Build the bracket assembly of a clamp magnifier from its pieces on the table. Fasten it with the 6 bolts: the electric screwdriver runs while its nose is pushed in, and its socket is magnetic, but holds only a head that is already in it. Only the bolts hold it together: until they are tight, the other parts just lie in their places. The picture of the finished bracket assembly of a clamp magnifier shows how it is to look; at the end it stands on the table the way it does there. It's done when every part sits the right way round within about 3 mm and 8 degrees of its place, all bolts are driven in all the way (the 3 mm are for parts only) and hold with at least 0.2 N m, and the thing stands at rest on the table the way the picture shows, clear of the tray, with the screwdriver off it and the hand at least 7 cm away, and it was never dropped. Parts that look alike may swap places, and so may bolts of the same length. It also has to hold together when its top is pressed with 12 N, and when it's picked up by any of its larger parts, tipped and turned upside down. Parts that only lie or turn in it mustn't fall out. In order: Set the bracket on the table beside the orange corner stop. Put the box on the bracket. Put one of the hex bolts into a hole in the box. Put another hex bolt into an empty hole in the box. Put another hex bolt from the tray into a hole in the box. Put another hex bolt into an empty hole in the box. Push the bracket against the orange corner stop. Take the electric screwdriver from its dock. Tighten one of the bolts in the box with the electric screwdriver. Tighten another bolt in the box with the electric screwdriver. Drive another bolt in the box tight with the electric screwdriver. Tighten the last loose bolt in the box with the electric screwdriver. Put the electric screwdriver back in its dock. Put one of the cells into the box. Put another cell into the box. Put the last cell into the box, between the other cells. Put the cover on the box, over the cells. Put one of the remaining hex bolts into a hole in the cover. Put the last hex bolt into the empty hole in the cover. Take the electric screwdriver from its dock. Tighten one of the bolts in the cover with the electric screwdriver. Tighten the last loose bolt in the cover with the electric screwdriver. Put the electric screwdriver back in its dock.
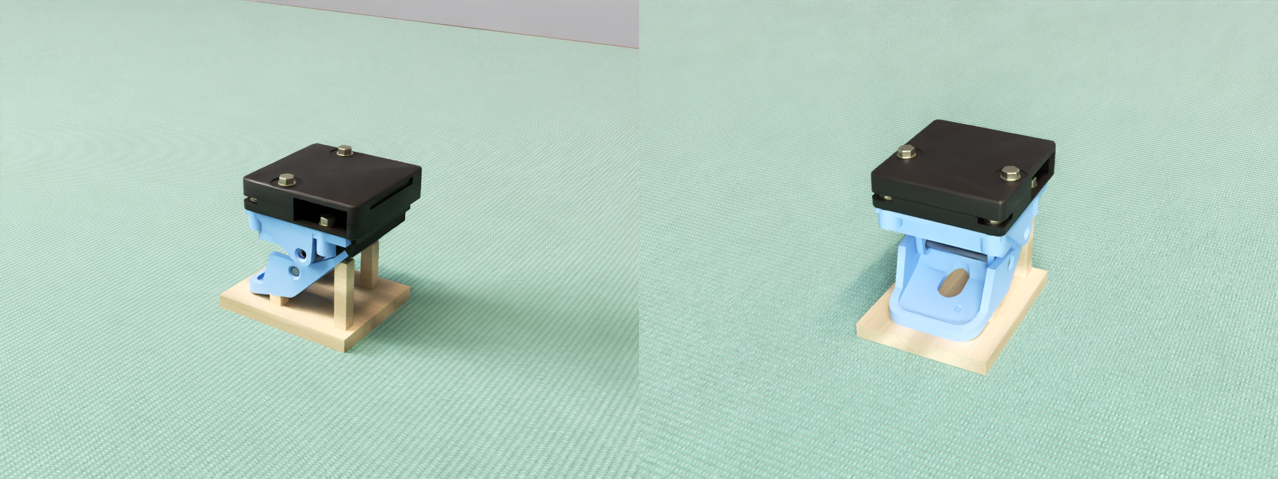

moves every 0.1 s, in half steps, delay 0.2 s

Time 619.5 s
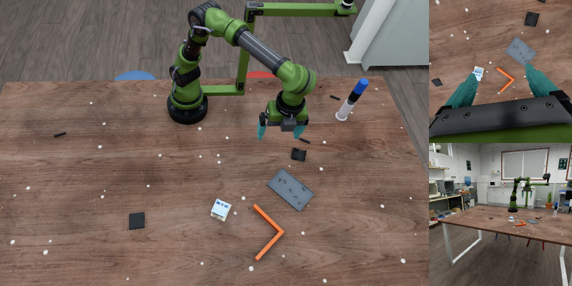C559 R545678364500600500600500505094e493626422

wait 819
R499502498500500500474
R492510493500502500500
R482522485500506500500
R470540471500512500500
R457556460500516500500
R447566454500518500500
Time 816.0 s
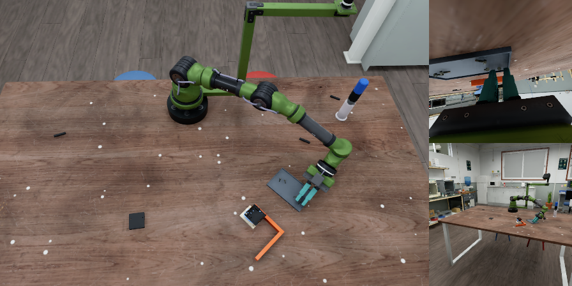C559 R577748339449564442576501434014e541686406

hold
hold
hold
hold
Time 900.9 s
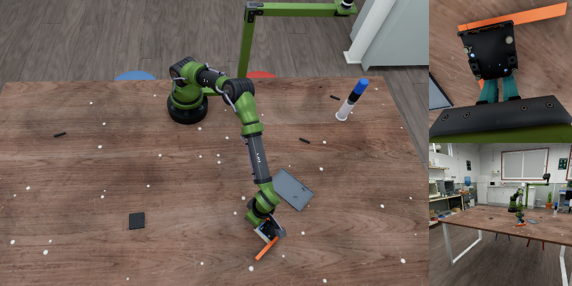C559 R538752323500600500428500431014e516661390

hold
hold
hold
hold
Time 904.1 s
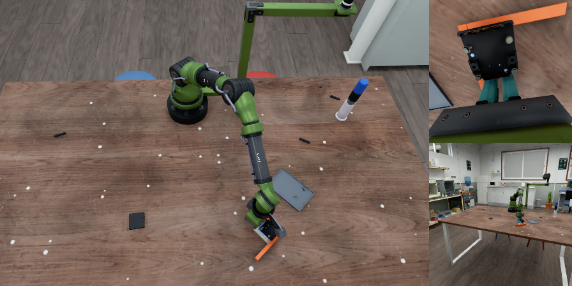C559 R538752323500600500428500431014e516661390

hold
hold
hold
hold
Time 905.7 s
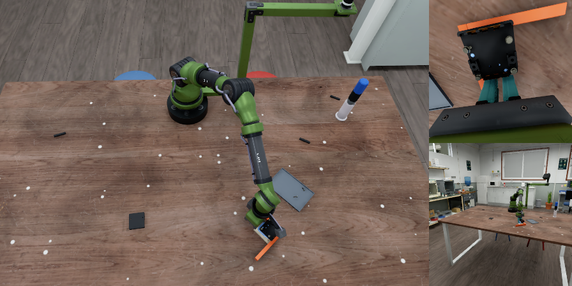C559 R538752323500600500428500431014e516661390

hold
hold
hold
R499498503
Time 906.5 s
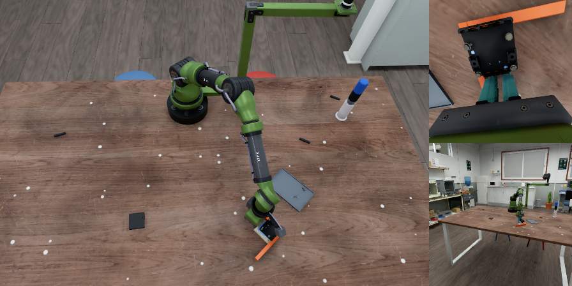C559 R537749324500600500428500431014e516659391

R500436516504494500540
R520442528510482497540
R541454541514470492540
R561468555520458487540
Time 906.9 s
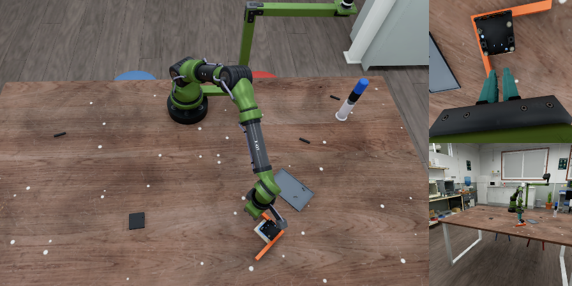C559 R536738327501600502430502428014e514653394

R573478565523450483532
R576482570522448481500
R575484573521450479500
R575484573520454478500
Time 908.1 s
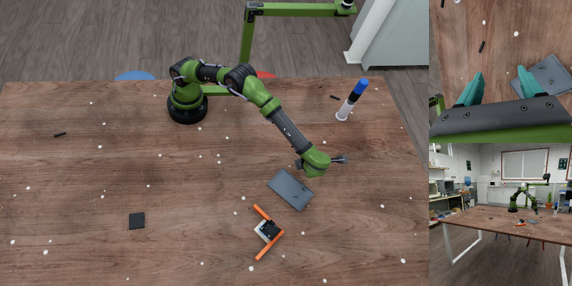C559 R583725371520584550531543415066e518655396

R575486573512470468500
R574484571511472466500
R574484571510472465500
R572486572508472466500
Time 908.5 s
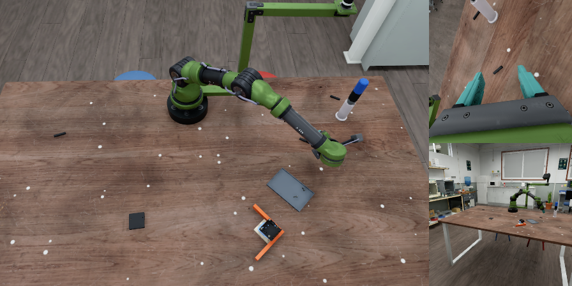C559 R599721387525573563560539430066e523661396

R571486575507474464500
R571484575509476463500
R569484574509478463500
R563486572509480463500
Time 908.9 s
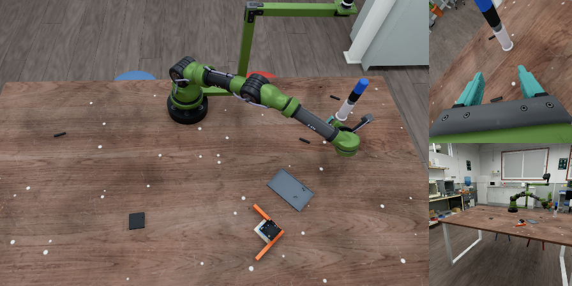C559 R615718403529562573582524447066e530669399

R557488565507482467500
R540490547504488475500
R523494529503494485500
R511496512503498494500
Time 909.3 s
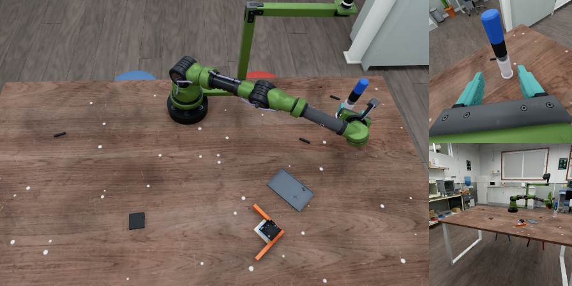C559 R628715418532550581592504462066e538681404

hold
R499500498500500500500
hold
R501500497
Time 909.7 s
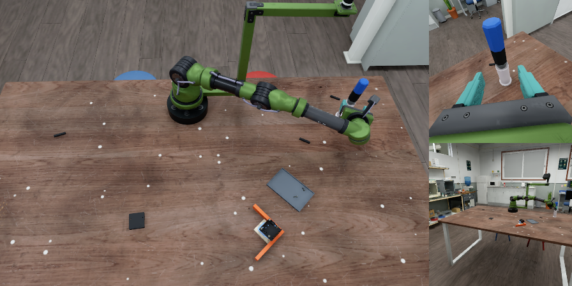C559 R630715421532547582593500463066e540685406

hold
hold
hold
hold
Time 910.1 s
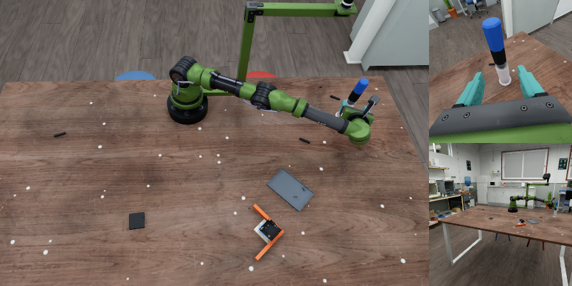C559 R630715420533547582593500463066e540686406

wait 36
R501502502
R502502508
R505506518
R511510528500502500500
R515514540
R519510547
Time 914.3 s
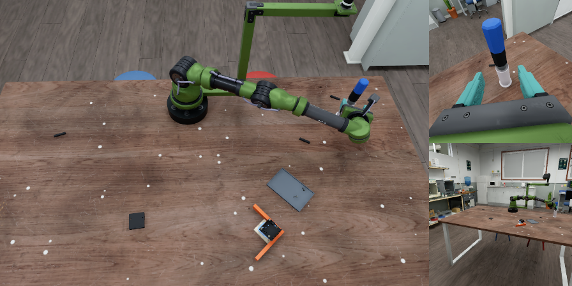C559 R631716423533547582593500463066e541684406

R519508547
R516508541
R515504535e505500509
R511500524
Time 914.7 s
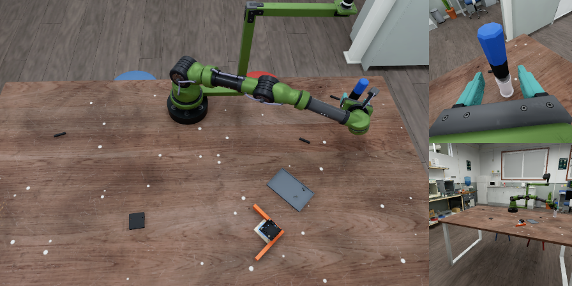C559 R635718433533547582593500462066e542682410

R508500514
R505500509
R503500505
hold
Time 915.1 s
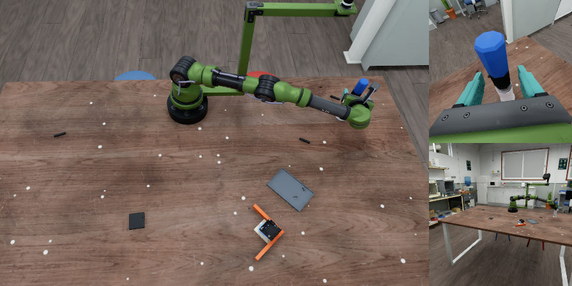C559 R637718437533547582593500462066e543683412

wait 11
R500500500500500500460
R500500500500500500460
R500500500500500500460
hold
R500500500500500500460
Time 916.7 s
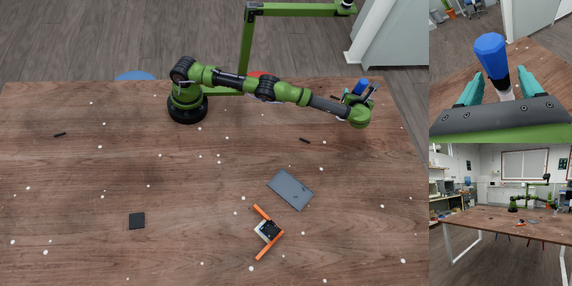C559 R637718438533547582593500462066e543683413

R500500500500500500460
R500500500500500500467
hold
hold
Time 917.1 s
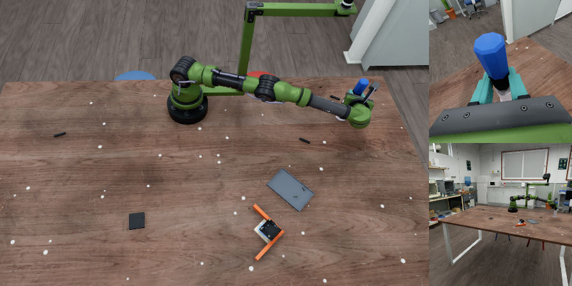C559 R637718438533547582593500462032e543683413

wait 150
R500498500
R500494500
R500484500
R500470500
R500456500
R500444500
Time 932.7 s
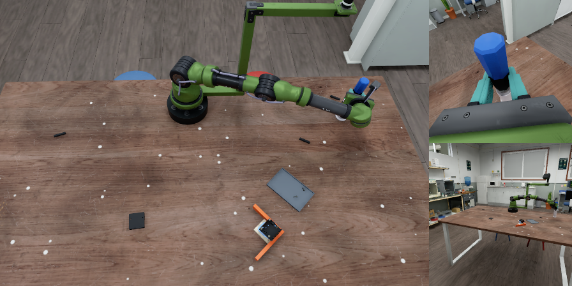C559 R637716438533547582593500462032e543683413

R500434500
R500432500501500497500
R500446500
R499462503e509520511
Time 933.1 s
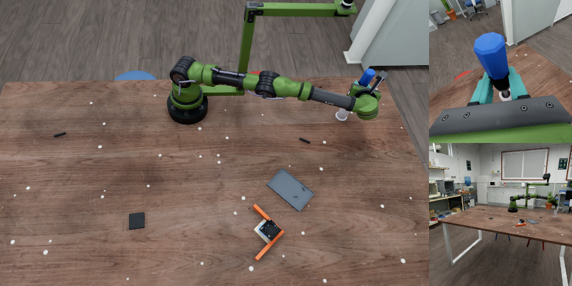C559 R637704438533547582593500462032e544681414

R498472501e510522513
R499474498
R499482498
hold
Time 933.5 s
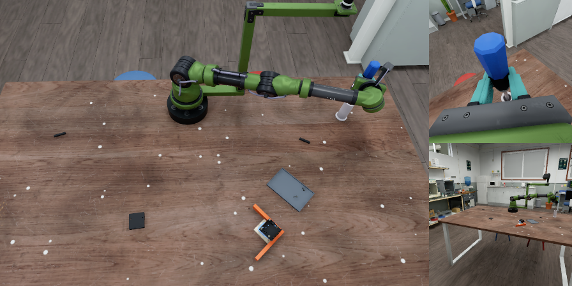C559 R637696438534547582593499462032e545683417

R500496500
hold
hold
hold
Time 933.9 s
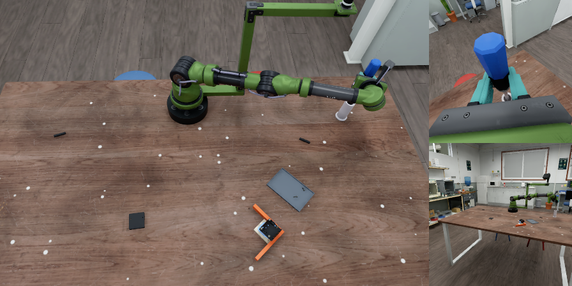C559 R637695438534547582592499462032e545683417

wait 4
Re497492495
Re497492495
Re497492495
Re497492495
Re497492495
Re497492495
Re494488494
Re494488494
Re494488494
Re494488494
Re494488494
Re494488494
Re494488494
Re494488494
Re494488494
Re494488494
Re494488494
Re494488494
Re494488494
Re494488494
Re494488494
Re494488494
Re494488494
Re494488494
Re494488494
Re494488494
Re494488494
Re494488494
Re494488494
Re494488494
Re494488494
Re494488494
Re494488494
Re494488494
Re494488494
Re494488494
Re494488494
Re494488494
Re494488494
Re494488494
Re494488494
Re494488494
Re494488494
Re494488494
Re494488494
Re494488494
Re494488494
Re494488494
Re494488494
Re494488494
Re494488494
Re494488494
Re494488494
Re494488494
Re494488494
Re494488494
Re494488494
Re494488494
Re494488494
Re494488494
Re494488494
Re494488494
Re494488494
Re494488494
Re494488494
Re494488494
Re494488494
Re494488494
Re494488494
Re494488494
Re494488494
Re494488494
Re494488494
Re494488494
Re494488494
Re494488494
Re494488494
Re494488494
Re494488494
Re494488494
Re494488494
Re494488494
Re494488494
Re494488494
Re494488494
Re494488494
Re494488494
Re494488494
Re494488494
Re494488494
Re494488494
Re494488494
Re494488494
Re494488494
Re494488494
Re494488494
Re494488494
Re494488494
Re494488494
Re494488494
Re494488494
Re494488494
Re494488494
Re494488494
Re494488494
Re494488494
Re494488494
Re494488494
Re494488494
Re494488494
Re494488494
Re494488494
Re494488494
Re494488494
Re494488494
Re494488494
Re494488494
Re494488494
Re494488494
Re494488494
Re494488494
Re494488494
Re494488494
Re494488494
Re494488494
Re494488494
Re494488494
Re494488494
Re494488494
Re494488494
Re494488494
Re494488494
Re494488494
Re494488494
Re494488494
Re494488494
Re494488494
Re494488494
Re494488494
Re494488494
Re494488494
Re494488494
R497496499e488474486
R494494501
R485488502
R472486499500502500500e453418464
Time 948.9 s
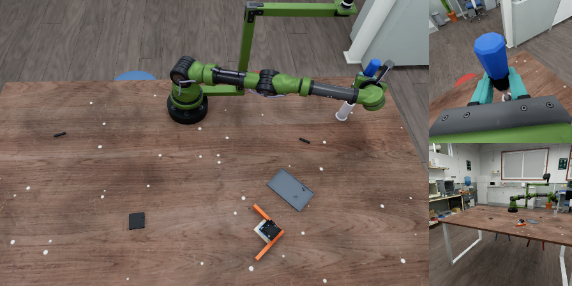C559 R636694438534547582593499462032e544681416

R458482494
R447482491500502500500
R444490469499508503500
R450496448497514504500
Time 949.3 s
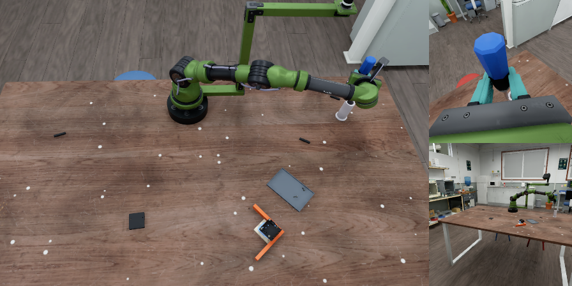C559 R628691437535547581592499461032e532660408

R457502428496520505500
R463504417496524505500
R463504413496526505500
R462504411496526505500
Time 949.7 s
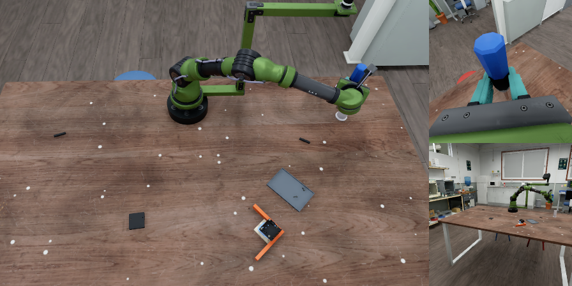C559 R619691425544549575586500450032e522651405

R458504409497524504500
R456504408497524502500
R454504409497526502500
R453504407499526503500
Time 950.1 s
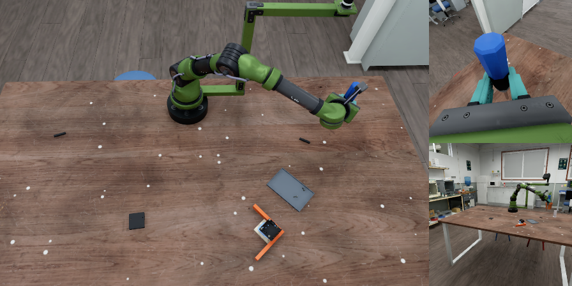C559 R610692405556553564575501434032e511644402

R451504404499526503500
R451504404498526501500
R449504405498526501500
R446506404500526500500
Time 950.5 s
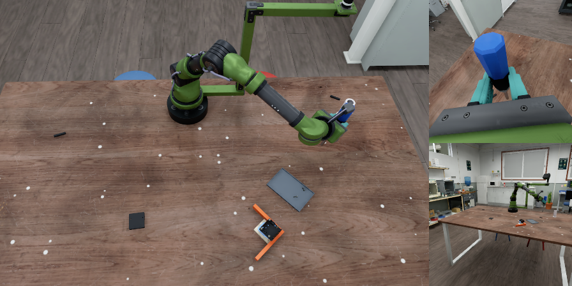C559 R599693382568554549559501419032e501640400

R446506402499526498500
R443506401499526498500e466504480
R442506404499524498500
R442504404499526498500
